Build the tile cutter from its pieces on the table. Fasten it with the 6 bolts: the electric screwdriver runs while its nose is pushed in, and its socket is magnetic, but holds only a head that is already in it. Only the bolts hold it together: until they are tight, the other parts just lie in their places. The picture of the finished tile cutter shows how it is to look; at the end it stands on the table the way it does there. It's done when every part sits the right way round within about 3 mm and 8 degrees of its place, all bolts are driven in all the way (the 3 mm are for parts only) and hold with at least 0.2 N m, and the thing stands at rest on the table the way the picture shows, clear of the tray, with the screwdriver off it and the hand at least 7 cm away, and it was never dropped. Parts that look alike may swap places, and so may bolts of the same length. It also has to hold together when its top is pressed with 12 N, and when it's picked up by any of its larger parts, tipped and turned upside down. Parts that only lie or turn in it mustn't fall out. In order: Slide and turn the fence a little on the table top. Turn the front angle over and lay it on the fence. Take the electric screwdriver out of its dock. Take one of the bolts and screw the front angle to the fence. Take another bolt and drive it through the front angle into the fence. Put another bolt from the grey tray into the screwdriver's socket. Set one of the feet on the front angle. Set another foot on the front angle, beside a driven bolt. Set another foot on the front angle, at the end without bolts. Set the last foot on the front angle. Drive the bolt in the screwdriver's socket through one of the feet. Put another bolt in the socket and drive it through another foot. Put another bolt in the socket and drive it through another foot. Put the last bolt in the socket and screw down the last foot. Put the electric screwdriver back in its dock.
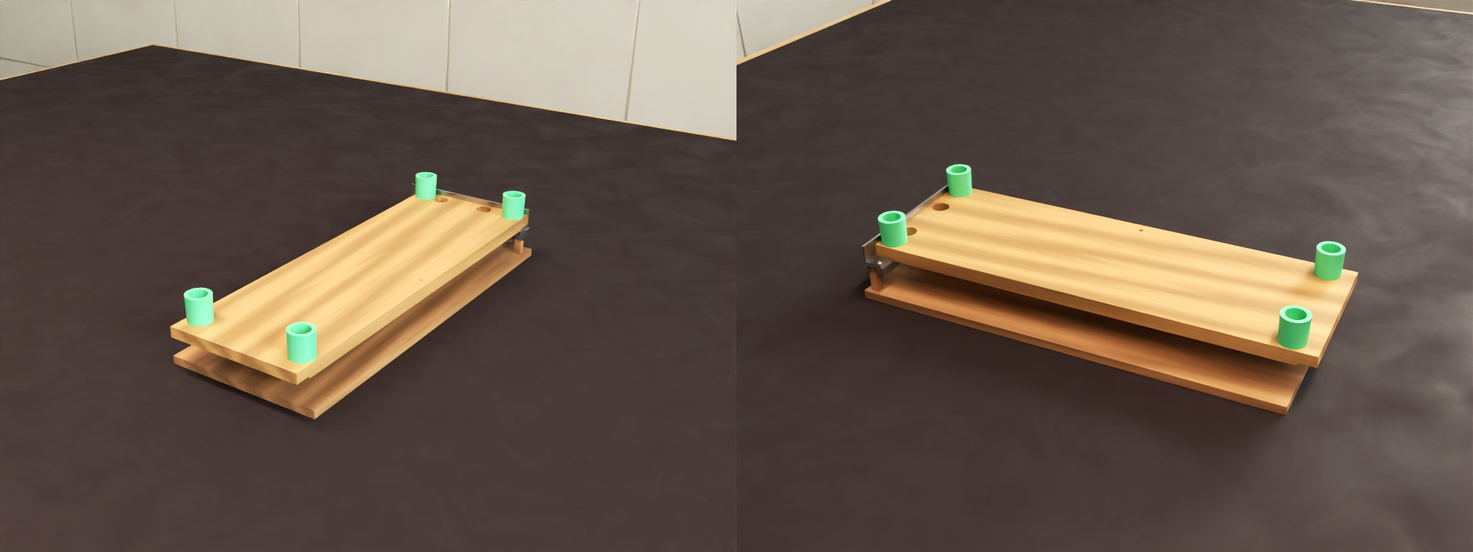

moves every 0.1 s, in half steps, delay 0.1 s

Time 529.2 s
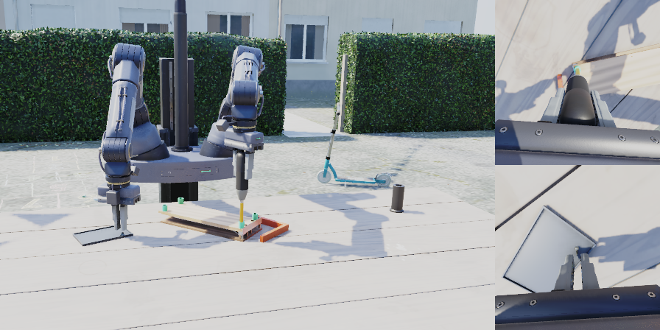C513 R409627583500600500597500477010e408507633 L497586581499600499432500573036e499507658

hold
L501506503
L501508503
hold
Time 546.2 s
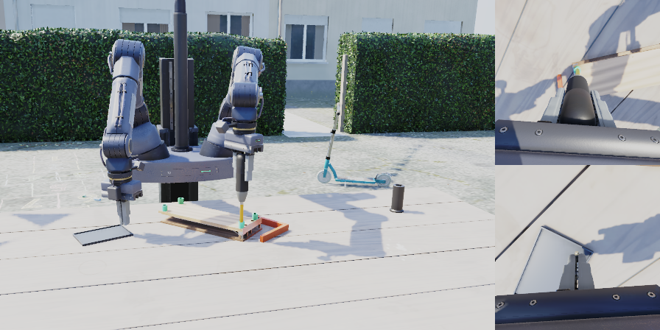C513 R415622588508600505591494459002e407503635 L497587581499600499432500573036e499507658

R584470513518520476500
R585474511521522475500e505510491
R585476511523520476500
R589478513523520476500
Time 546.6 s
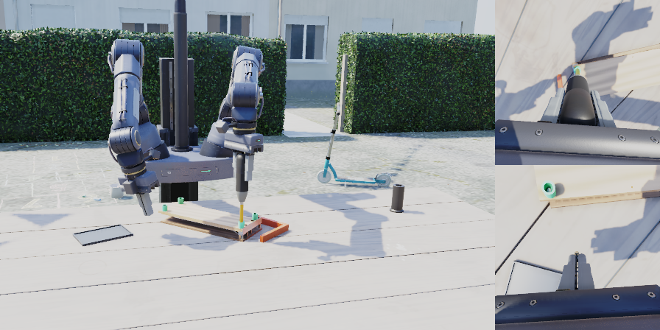C513 R434616590528594517582486444002e408504634 L497587581499600499432500573036e499507657

R584482513522520478500
R583484512523520479500
R582488514526518478500
R583492515526518478500
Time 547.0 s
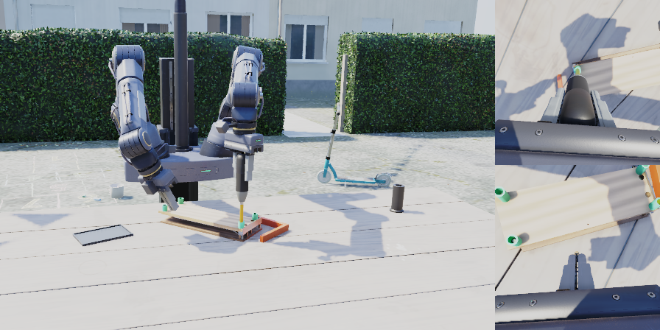C513 R452613592546584528570484430002e408509631 L497587581499600499432500573036e499507657

R579496515527518481500
R575500514527518481500
R577504514527516481500
R583508512529514482500
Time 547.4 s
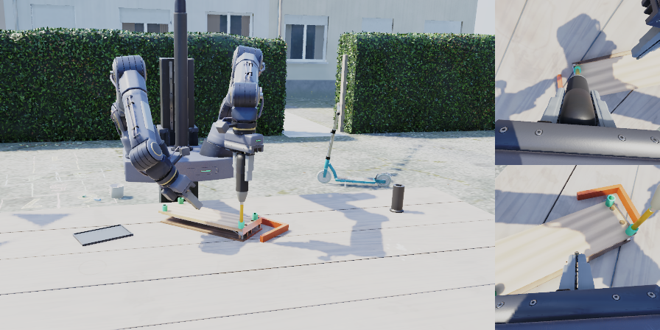C513 R470613594562569537558490419002e410518626 L497587581499600499432500573036e499507657

R581512511529514482500
R572514511526512482500
R549522507518508489500
R520532502506504497500
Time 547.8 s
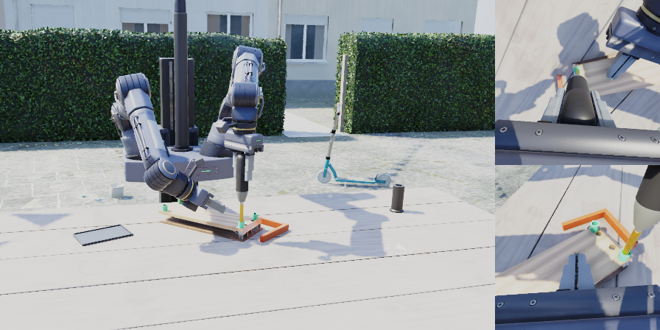C513 R485616596573554543551500414002e414531621 L497587581499600499432500573036e499507658

R506530501
R500518500
R499508502
hold
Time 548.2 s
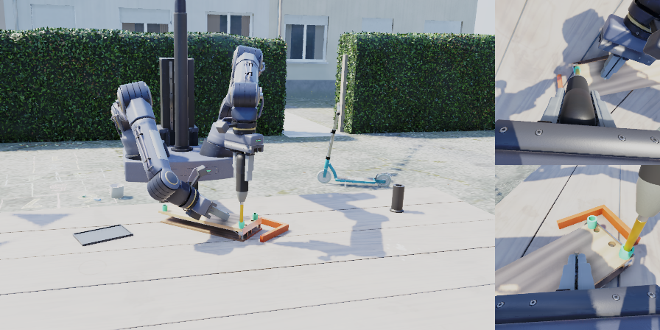C513 R486621596573553543550500414002e415535620 L497587581499600499432500573036e499507658

hold
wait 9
L501498503
L501486503
L501470503
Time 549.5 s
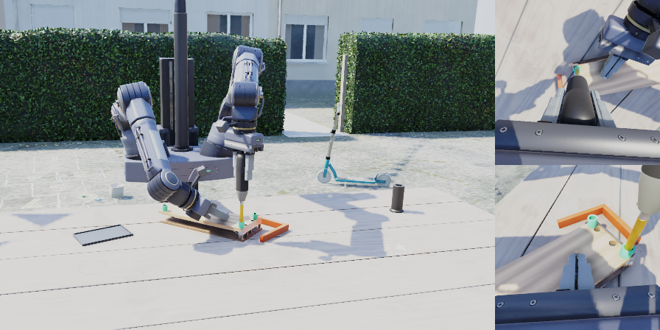C513 R486621596573553543550500414002e415535620 L497586581499600500432500573036e499507658

L498450503
R499494502 L498424503
R501486503 L499414502
R501472503503500495500 L487420515
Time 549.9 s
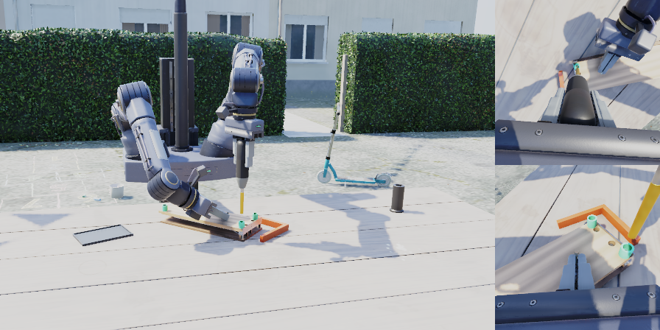C513 R486620596573553543550500414002e414534620 L497572581499600500432500573036e498504660

R498460503506500490500 L465436538
R496460503509500484500 L452450553
R500468504513500477500e485522489 L452466558
R501474503516500475500 L462480547
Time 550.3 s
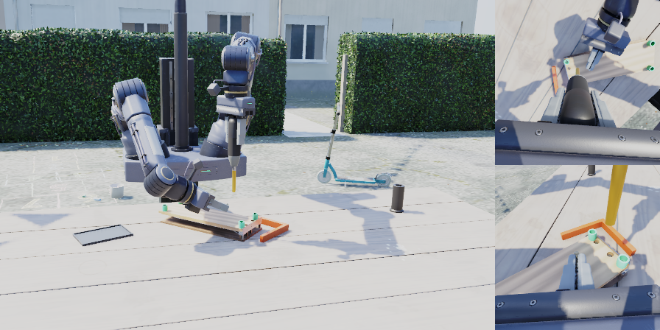C513 R485612596579542546550500414002e411534620 L489561591499600499432500573036e496494670

R499474502517500473500 L474486534
R497474501515500474500 L487492518
R496478500513500477500
R498484499509500484500
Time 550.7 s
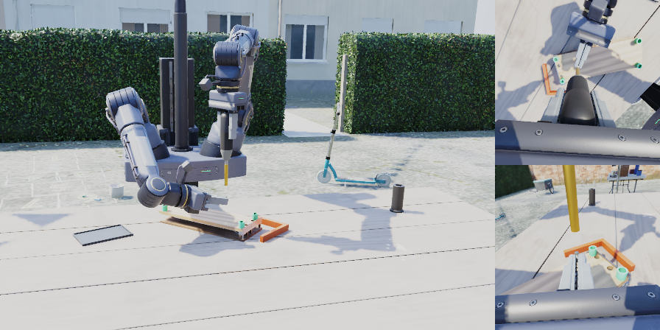C513 R485607596584521549550500414002e406541617 L485560596499600500432500573036e496490673

R500490500506500490500 L499496502
R501494503503500495500
hold
R499498502 L501496503
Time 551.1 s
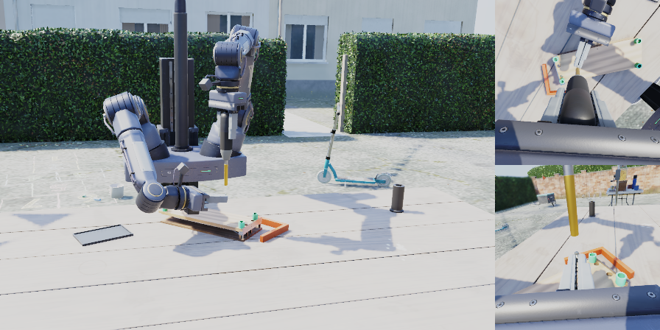C513 R485606595585515550550500414002e405544616 L485560595499600500432500573036e496490673

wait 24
L499504502
L499512502
L499520502
L499524502
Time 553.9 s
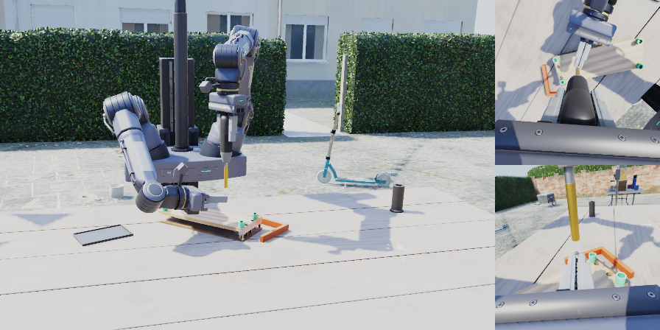C513 R485606595585515550550500414002e405544616 L485563595499600500432500573036e496491673

L499520502
L498508503
R501496503 L498504503
L501502503
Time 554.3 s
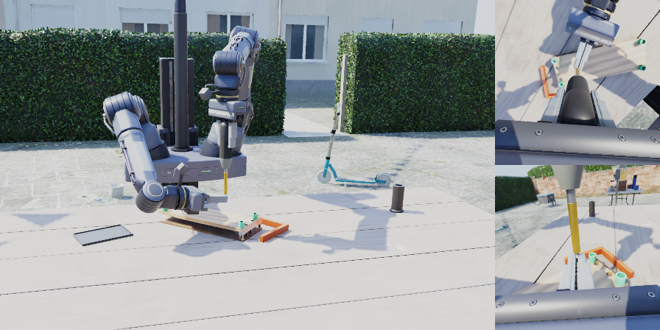C513 R485606595585516550550500414002e405543616 L485566595499600500432500573036e496491672

L501500503500486500500
R499496502501500498500 L502500501500470500500
R499496502 L501498503500464500500
L502498505498464499500
